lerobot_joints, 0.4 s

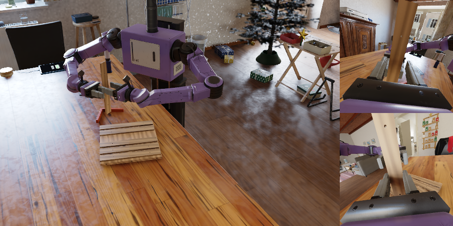R joints 53 52 112 107 146 46 -103, 470 -9 215, 0 100 -1, 100 0 0, 36. L joints 67 56 102 110 158 44 -106, 468 16 256, 0 -100 1, -100 0 0, 52. Torso joints 689. Base. Camera 1552 1026 987, -73 -44 -52, -52 86 0
{"right_j1.pos": 53.5, "right_j2.pos": 52.3, "right_j3.pos": 112.2, "right_j4.pos": 107.0, "right_j5.pos": 146.2, "right_j6.pos": 45.6, "right_j7.pos": -103.2, "right_grip.pos": 38, "left_j1.pos": 67.2, "left_j2.pos": 56.3, "left_j3.pos": 101.7, "left_j4.pos": 109.7, "left_j5.pos": 158.2, "left_j6.pos": 43.9, "left_j7.pos": -106.3, "left_grip.pos": 55, "t1.pos": 689.4, "forward.pos": 0.0, "left.pos": 0.0, "turn_left.pos": 0.0}

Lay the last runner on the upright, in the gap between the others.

{"right_j1.pos": 53.4, "right_j2.pos": 52.3, "right_j3.pos": 112.2, "right_j4.pos": 107.0, "right_j5.pos": 146.2, "right_j6.pos": 45.6, "right_j7.pos": -103.2, "right_grip.pos": 27, "left_j1.pos": 67.1, "left_j2.pos": 55.4, "left_j3.pos": 101.7, "left_j4.pos": 109.7, "left_j5.pos": 158.1, "left_j6.pos": 42.8, "left_j7.pos": -105.7, "left_grip.pos": 57, "t1.pos": 689.5, "forward.pos": -0.1, "left.pos": 0.0, "turn_left.pos": 0.0}
